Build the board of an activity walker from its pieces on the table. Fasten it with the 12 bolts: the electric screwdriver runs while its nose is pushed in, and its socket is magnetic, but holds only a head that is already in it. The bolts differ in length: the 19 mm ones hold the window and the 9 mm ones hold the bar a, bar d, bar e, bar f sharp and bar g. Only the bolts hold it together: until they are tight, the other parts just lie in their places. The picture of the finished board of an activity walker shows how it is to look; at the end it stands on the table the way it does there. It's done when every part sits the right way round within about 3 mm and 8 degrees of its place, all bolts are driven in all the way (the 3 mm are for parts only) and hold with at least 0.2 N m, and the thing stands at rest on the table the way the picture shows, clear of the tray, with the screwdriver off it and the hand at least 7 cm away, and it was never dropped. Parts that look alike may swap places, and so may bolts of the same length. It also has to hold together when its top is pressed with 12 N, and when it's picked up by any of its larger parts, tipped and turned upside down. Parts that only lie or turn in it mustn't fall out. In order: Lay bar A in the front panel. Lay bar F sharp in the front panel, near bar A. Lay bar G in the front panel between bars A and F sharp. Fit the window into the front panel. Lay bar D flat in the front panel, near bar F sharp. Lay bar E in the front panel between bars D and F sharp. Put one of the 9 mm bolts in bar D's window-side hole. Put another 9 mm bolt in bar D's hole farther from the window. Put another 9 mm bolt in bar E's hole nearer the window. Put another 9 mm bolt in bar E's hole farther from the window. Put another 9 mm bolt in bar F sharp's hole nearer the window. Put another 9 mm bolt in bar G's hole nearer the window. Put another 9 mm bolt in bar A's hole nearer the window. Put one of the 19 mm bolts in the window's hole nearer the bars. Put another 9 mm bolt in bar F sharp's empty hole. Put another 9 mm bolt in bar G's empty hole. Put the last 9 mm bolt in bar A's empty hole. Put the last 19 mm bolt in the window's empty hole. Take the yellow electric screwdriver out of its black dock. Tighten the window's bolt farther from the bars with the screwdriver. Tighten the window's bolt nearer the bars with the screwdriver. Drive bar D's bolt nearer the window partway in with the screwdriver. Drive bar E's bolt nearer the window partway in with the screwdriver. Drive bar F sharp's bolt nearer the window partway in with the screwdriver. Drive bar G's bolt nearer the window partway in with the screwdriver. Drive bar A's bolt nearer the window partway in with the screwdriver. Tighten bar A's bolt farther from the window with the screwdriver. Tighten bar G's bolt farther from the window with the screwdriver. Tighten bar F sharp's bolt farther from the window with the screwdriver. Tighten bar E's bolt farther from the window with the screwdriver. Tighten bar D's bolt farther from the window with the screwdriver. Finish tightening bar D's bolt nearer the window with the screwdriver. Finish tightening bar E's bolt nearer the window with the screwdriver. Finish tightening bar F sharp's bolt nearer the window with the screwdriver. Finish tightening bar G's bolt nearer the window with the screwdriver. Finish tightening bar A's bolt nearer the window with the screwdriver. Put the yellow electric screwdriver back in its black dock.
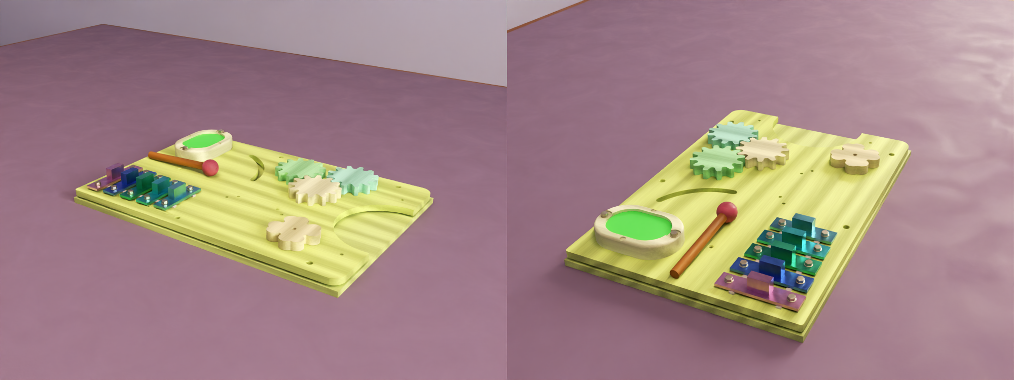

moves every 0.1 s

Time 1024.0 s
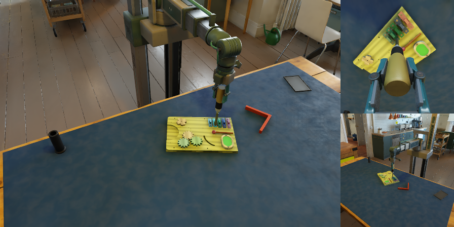C542 R549668461499600499572500431034e540611484

R500503500
R500503500
R500505500
R500507500
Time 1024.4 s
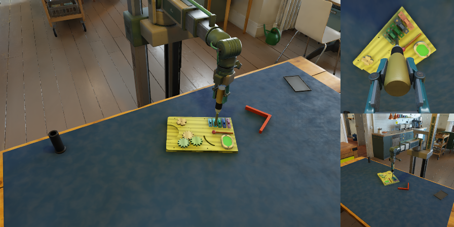C542 R549669461499600499572500431034e540612484

R500507500
hold
hold
hold
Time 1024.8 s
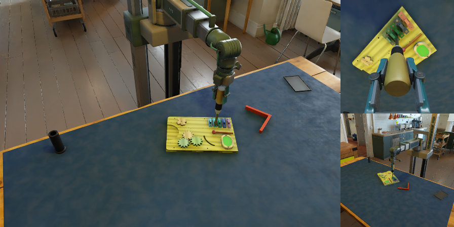C542 R549670461499600499572500431034e540613484

hold
hold
R500504499
hold
